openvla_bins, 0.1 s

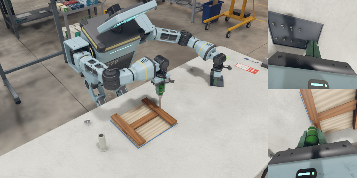R 165 14 1539, 4 80 60, -85 34 -39, 31. L 608 -43 1851, 4 80 60, -26 59 -76, 2. Base. Camera 1122, -4 -80 -60

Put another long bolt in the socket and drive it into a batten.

128 128 128 128 128 128 1 128 128 128 128 128 128 1 128 128 128
